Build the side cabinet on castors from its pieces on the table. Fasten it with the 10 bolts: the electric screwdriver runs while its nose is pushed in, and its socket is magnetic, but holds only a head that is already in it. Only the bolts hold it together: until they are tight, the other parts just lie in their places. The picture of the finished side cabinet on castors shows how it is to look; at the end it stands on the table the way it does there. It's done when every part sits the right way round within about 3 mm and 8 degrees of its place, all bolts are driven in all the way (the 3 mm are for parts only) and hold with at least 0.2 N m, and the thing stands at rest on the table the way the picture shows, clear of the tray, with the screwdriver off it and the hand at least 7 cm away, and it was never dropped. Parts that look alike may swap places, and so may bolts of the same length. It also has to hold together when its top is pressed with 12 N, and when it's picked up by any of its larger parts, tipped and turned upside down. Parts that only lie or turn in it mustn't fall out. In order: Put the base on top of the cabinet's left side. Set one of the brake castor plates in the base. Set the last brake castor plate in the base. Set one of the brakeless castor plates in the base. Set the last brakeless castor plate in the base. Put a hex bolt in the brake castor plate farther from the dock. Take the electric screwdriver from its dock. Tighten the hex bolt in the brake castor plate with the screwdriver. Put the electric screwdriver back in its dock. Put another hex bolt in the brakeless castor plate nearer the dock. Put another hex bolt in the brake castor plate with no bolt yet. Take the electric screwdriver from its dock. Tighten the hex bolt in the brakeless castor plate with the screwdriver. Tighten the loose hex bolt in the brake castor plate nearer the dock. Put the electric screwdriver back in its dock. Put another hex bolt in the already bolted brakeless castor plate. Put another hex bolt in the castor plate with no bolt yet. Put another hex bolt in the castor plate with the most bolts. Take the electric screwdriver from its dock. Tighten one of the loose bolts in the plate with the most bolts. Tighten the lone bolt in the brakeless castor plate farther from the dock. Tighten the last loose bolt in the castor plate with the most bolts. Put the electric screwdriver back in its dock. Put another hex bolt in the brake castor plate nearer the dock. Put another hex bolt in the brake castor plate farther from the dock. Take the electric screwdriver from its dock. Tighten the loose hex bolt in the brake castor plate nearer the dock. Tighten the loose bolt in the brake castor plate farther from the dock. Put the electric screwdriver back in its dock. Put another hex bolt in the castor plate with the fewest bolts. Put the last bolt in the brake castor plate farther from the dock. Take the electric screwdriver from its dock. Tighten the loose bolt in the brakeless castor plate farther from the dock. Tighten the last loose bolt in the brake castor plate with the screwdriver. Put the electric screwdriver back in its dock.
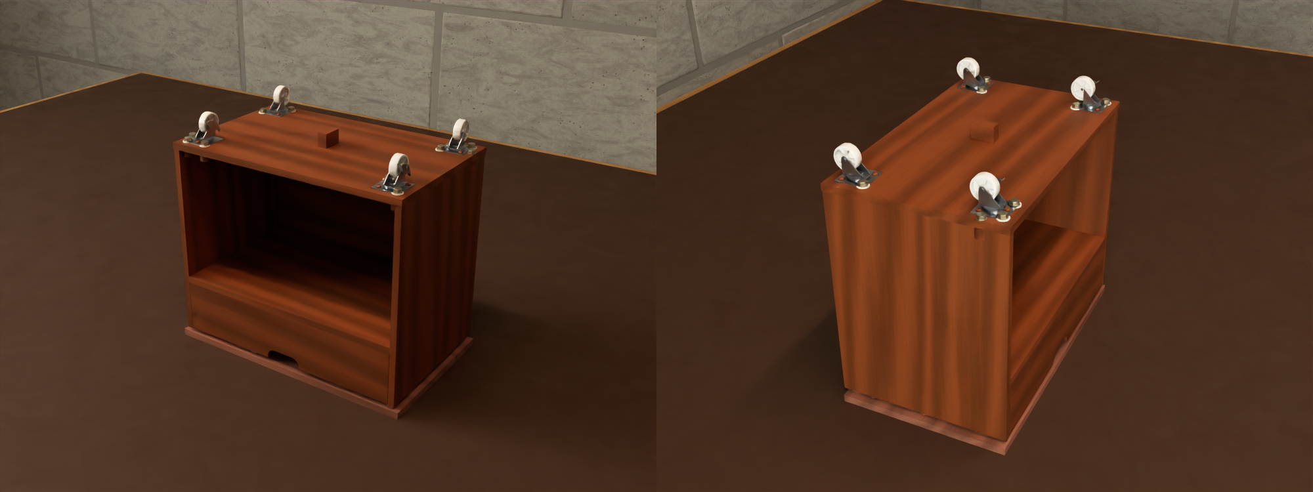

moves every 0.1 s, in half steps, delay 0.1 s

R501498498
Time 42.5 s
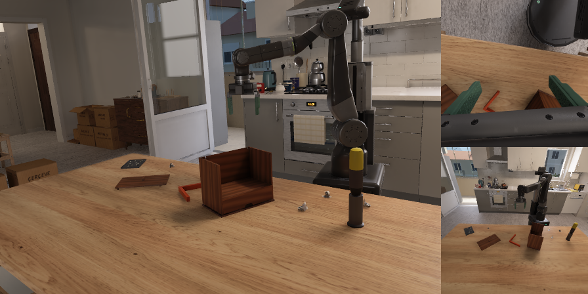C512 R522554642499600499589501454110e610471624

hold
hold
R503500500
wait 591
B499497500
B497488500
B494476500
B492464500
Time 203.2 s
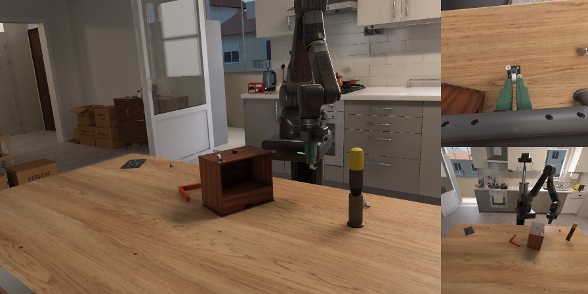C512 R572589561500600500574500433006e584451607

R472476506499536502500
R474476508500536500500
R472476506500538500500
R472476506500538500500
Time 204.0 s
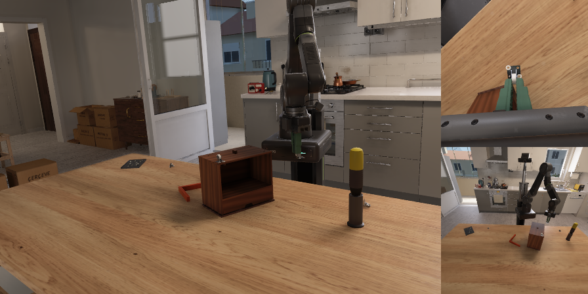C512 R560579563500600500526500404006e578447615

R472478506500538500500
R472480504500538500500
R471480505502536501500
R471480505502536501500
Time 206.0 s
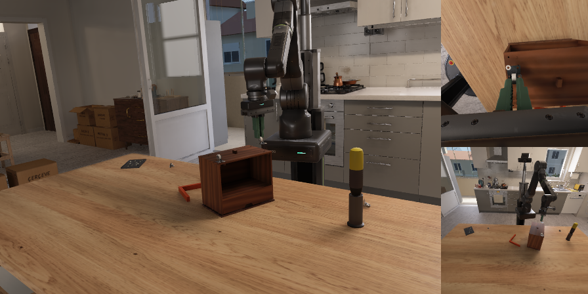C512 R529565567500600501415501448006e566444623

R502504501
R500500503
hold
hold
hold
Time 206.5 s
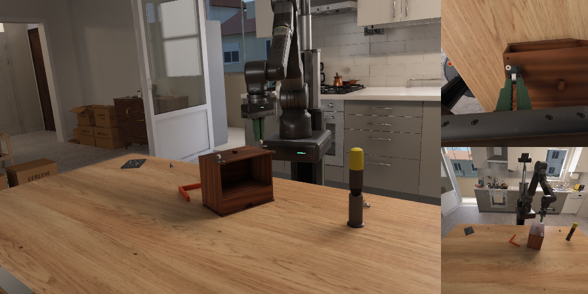C512 R529567567500600501415500448006e565444622

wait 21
R503500500
R506504492
R509510489
R507512491
R505508494498500499500
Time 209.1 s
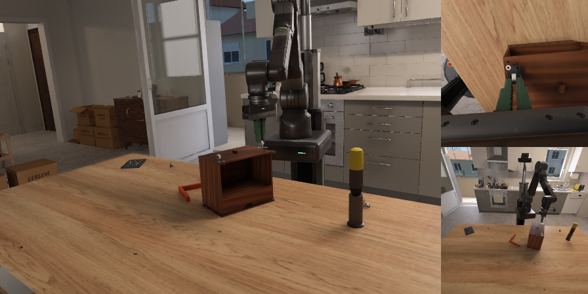C512 R530568565500600501415501448006e565445621

R502504497
R502502501
R500502503
R500502503
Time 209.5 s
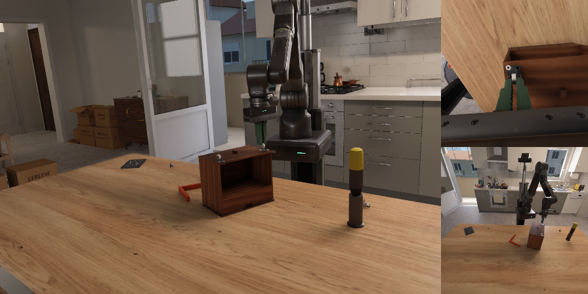C512 R531570564500600501415501448006e565446619

hold
R502500501
R502500501
hold
R500500503
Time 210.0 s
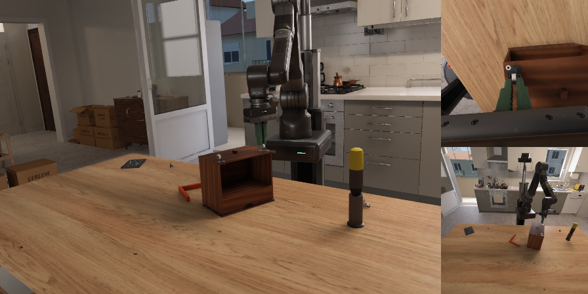C512 R531570564500600501415501448006e565446619

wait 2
R499498502
R500498500
hold
R503500502
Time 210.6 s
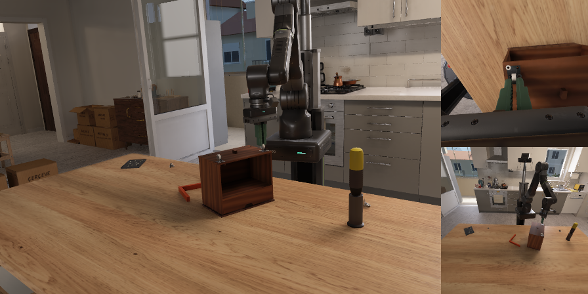C512 R531570564500600501415501448006e565446619

hold
hold
R500500503
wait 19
R499500502500500500515
R499500502500500500509
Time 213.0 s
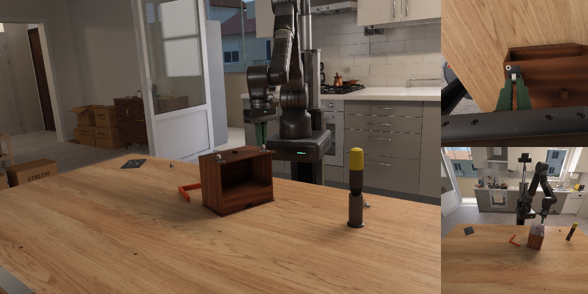C512 R531571564500600501415501448006e565446619

hold
hold
R502498501
hold
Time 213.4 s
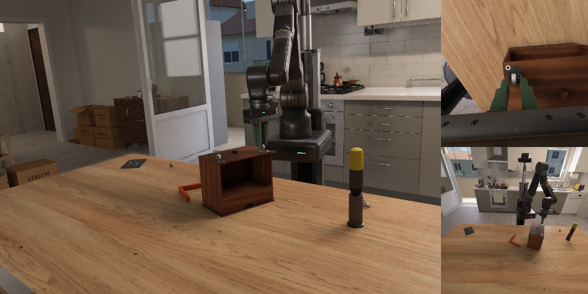C512 R531571564500600501415501448015e565446618

hold
R500494503
R500488503
R499482504
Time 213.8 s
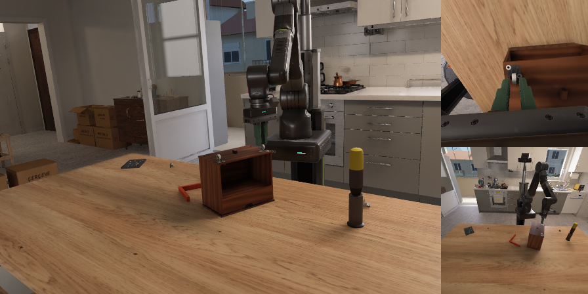C512 R531570564500600501415501448015e565446619

R498476506
R497474508
R497478508
R497484508
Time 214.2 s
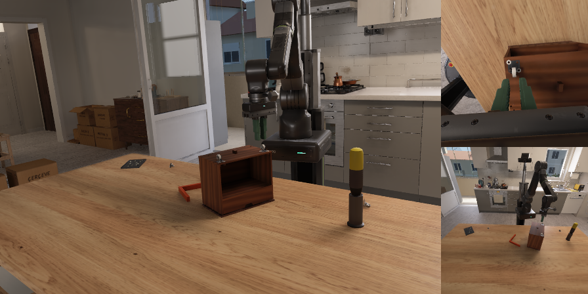C512 R530565565500600501415501448015e566444622

R499486507
hold
R500496503
hold
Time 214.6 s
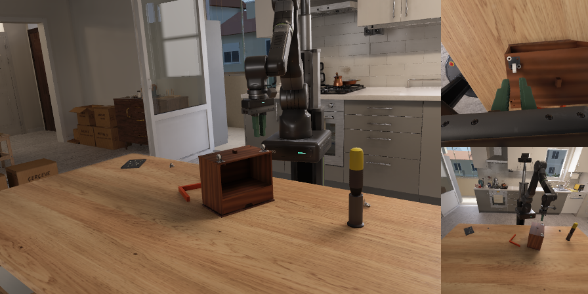C512 R530563566500600501415501448015e566443625

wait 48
R502498501500500500519
R510490497
R523480493500498500500
R546486483502494501500
R569500473504488501500
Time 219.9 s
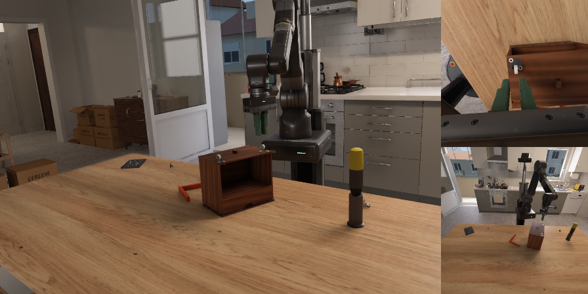C512 R532561565500600501415501447018e568443626

R584512467506484502500
R590520466505484504500
R593526465503482502500
R591530464503482502500
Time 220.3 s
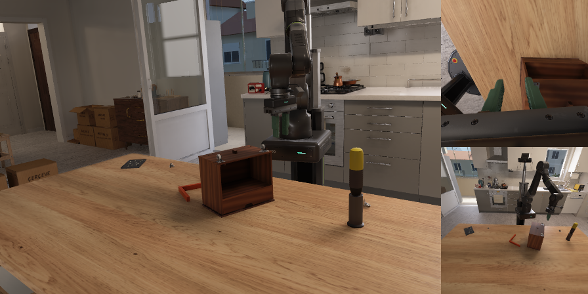C512 R550563558498600505421501439034e574444621

R588534465503482502500
R585536465504482501500
R583540465504482501500
R583544465503484502500
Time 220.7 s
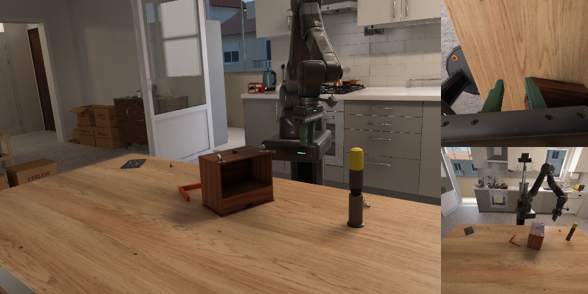C512 R569571550495600508430502428034e583448611

R581546467503484502500
R581548467502482501500
R579552467500482503500
R576554470502482504500
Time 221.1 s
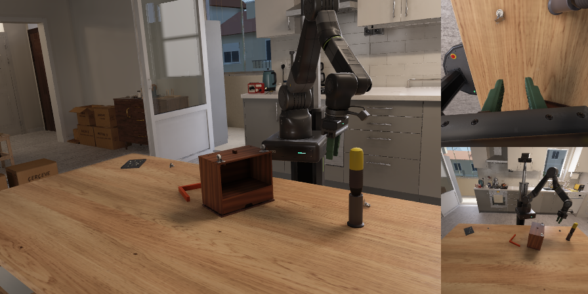C512 R588581542492599510440503420034e594457601

R572560472503482502500
R566566473502482501500
R556568477500482503500
R543568483500484503500
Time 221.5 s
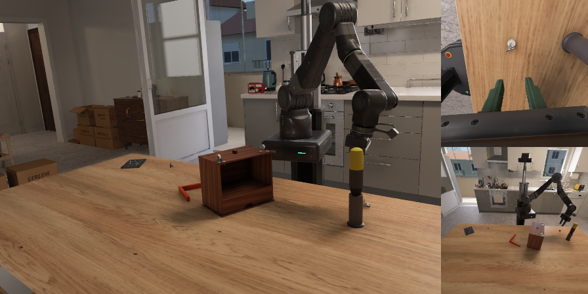C512 R604595535487599510452503412034e606468591

R529562489500488503500
R516554495500490503500
R507540501500492500500
R500528503
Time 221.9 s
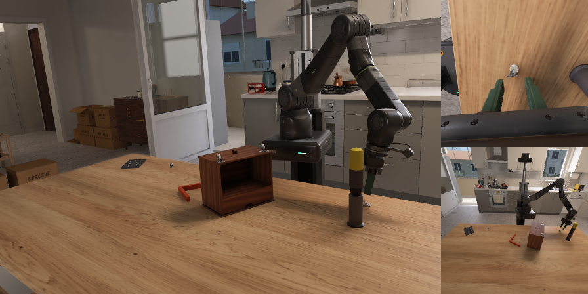C512 R611609532483598510461503408034e614479584

R499514502
hold
hold
hold
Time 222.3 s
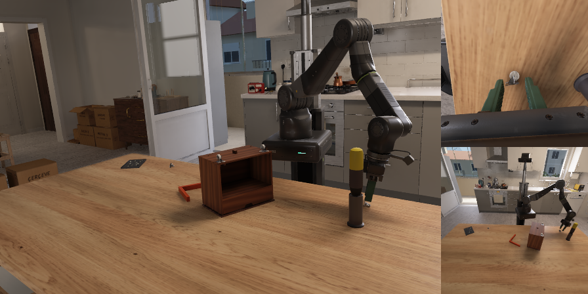C512 R612614532484598510463503407034e614482582

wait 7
R500500503499498502497
R507508501499488504496
R511518499498478506508
R508522499498482506500
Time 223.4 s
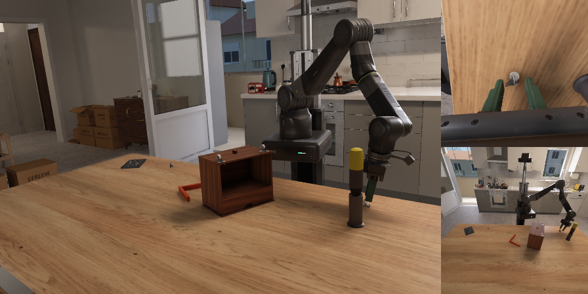C512 R612614532482598509466502406034e615483582

R502522504
R498516503
R499508502498500499497
R499504502
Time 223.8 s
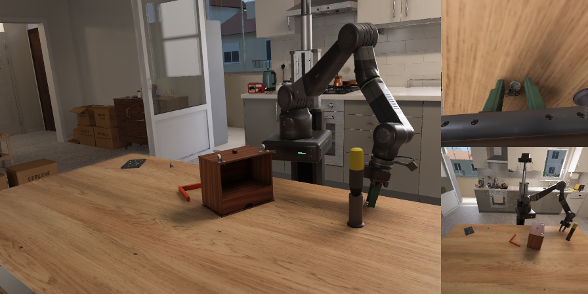C512 R613619532479597506474501404032e618486581

hold
R499500502500500500508
R499500502500500500497
hold
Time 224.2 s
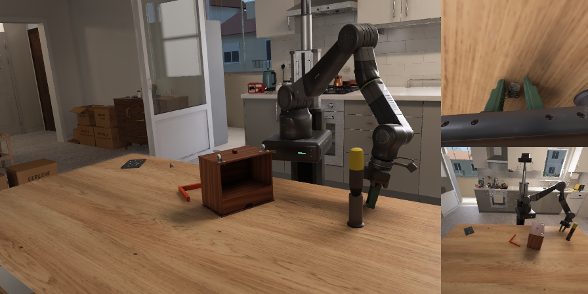C512 R613620532479598506474500404029e618487580

hold
R499498502500500500497
hold
R500498503500500500497
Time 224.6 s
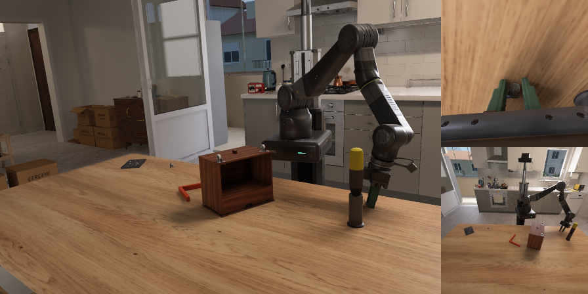C512 R613620532479598506474500404023e618487580

hold
R499498502500500500497
R499498502
R499500502500500500497
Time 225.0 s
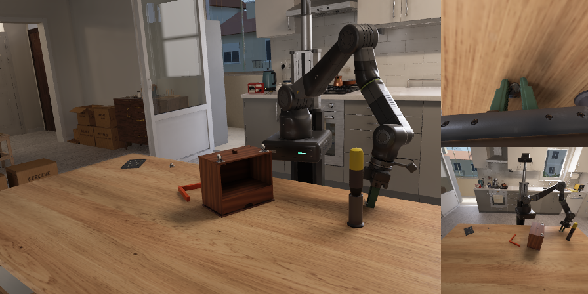C512 R613620532479598506474501404017e618487580

hold
hold
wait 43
R500498503
R499490504501500498500
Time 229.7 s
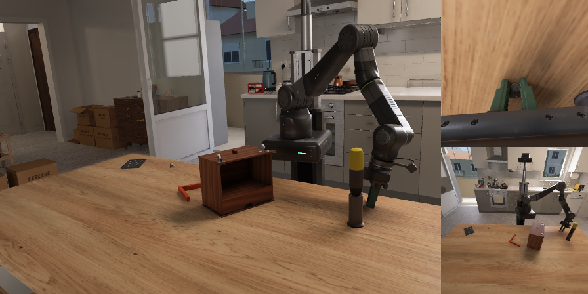C512 R613620532479598507474501404017e618487580

R499478504504502495500
R501470506510504487500
R504466505518504481500
R505464506521506473500
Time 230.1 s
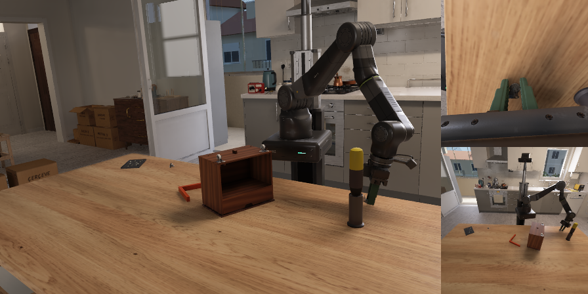C512 R613617533483598510473506404017e616485581

R507462508519506469500
R507460508516508467500
R507460508514508465500
R504460508511508466500
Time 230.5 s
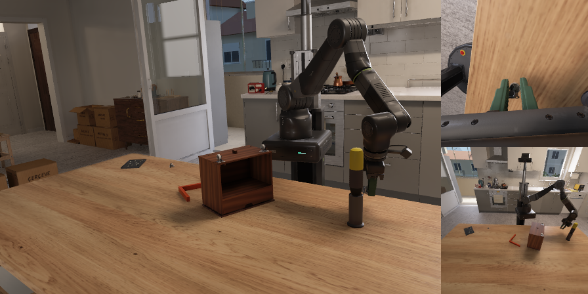C512 R615608534506597524471525407017e607481580

R505458506507510465500
R504458505503512464500
R502460504500512464500
R499460504496514466500
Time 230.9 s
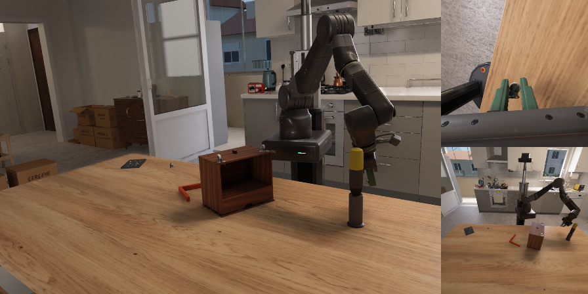C512 R616600535533590528473537411017e598477581

R498460506493514467500
R494476508490516467500
R489498507488518470500
R489516504485518473500
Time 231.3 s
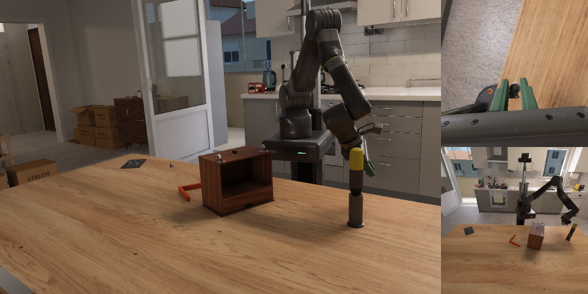C512 R615592535557580518473539412017e588472583

R494524501482520474500
R496528499480522477500
R497528498478522480500
R498528496477524484500
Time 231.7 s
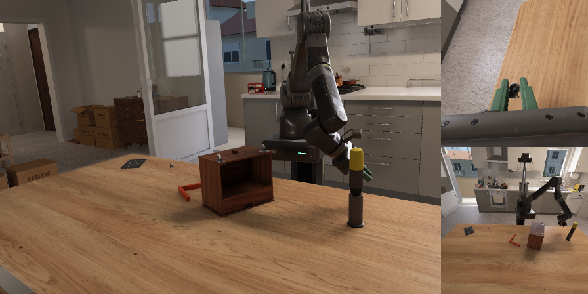C512 R614597535572569499467533412017e579475581

R496528495475524486500
R496528495476526489500
R495528494476526492500
R496526495475526496500
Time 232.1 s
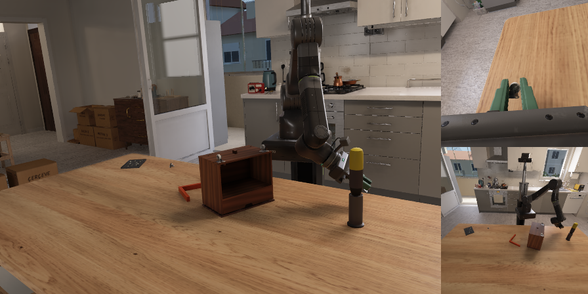C512 R613604534576559473453521414017e573480577

R495526494477526497500
R494522495480522500500
R495518496484520501500
R497514498489514501500
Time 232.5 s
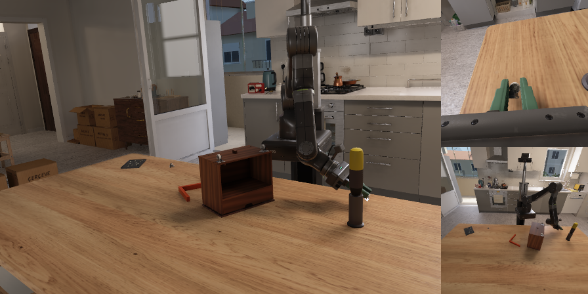C512 R612610532570551450438508422017e568487573

R498512499493510502500
R497510500
R500506503498502499500
R500504503498500499500
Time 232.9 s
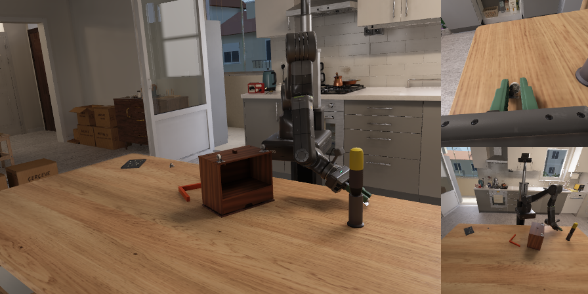C512 R611614531565550442432503427017e567491571

R500504503
hold
hold
hold
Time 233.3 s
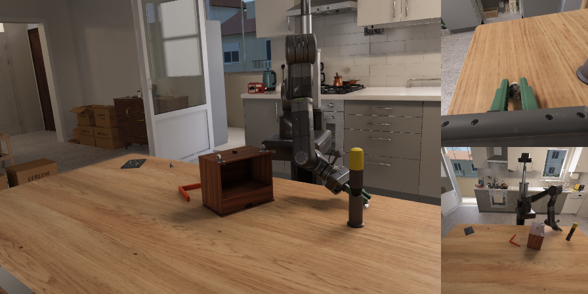C512 R611615531565549442432503427017e567492570

hold
hold
R500500503500500500515
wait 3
R499498502
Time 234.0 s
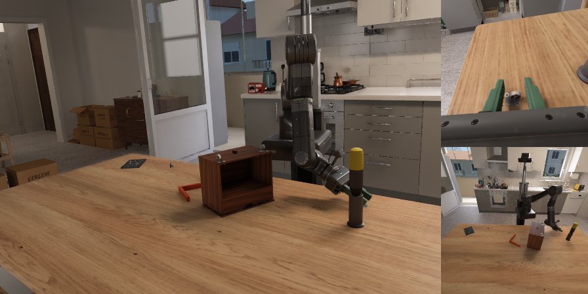C512 R611615532565549442432503427032e567493570

R496496505
R492492507
R490488510
R487484513
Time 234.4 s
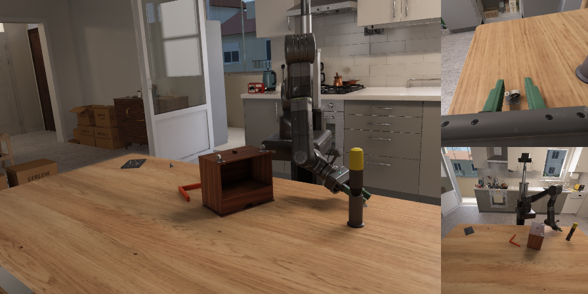C512 R610614532565549442432503427032e566492570

R487484513
R490484510
R494486508
R495490506
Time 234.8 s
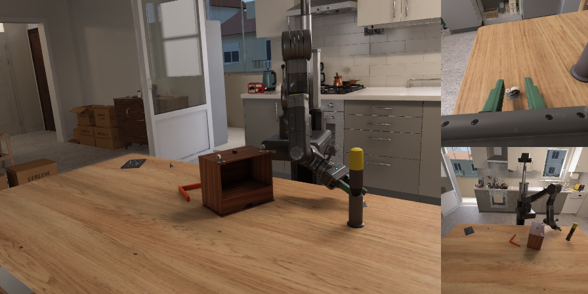C512 R608611534565549442432503427032e564489572

R498494503
hold
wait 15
R500498503500500500483
R500486503500498500500
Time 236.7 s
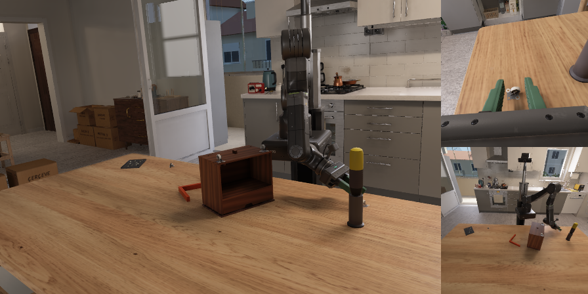C512 R608610535565549442432503427032e564488573

R500470503500496500500
R501460506500488503500
R502456507502476507500
R504454508504470511500
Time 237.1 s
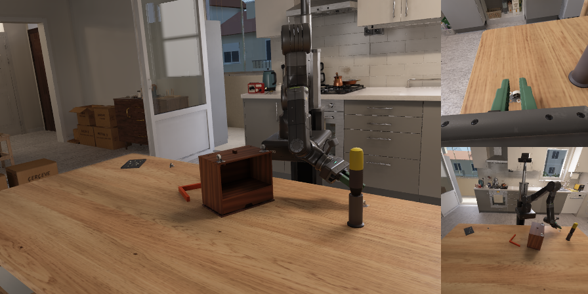C512 R608605535567550445435503424015e565482576

R504452508504468511500
R504452508504468511500
R502452507505466514500
R502452507503466515500
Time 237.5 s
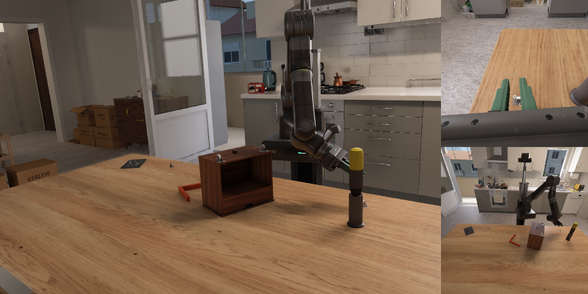C512 R609595536574556463455501411015e569471584

R501450506503468515500
R499452507502470517500
R498452506501470518500
R499452504499468517500
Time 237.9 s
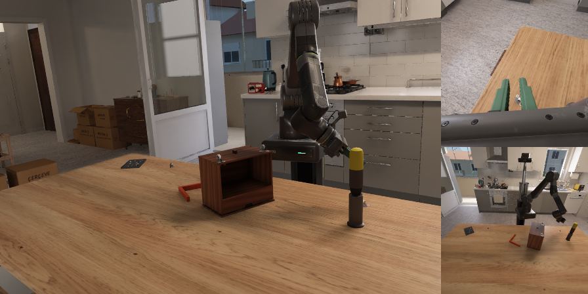C512 R609584537573566483478499402015e575463592

R498452503499470517500
R499452502500470520500
R500450500500470520500
R502466494498472519500
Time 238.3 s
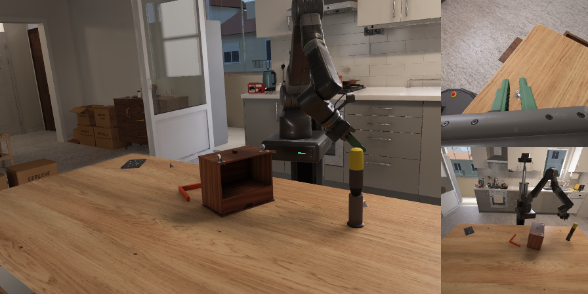C512 R608573538565576499501498400015e580458598

R503486490495472519500
R503514490494472521500
R502538494494472521500
R498552496494472521500
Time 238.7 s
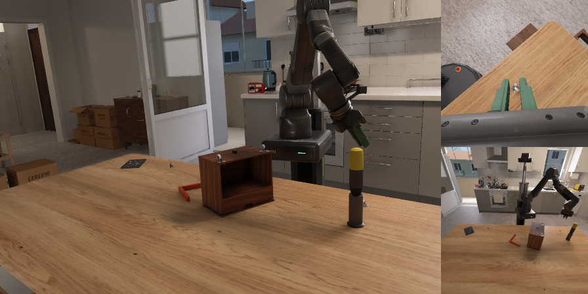C512 R609571535552585510523497403015e585458598

R496554499493472522500
R496552499490474523500
R496552499488474521500
R494552501488474521500
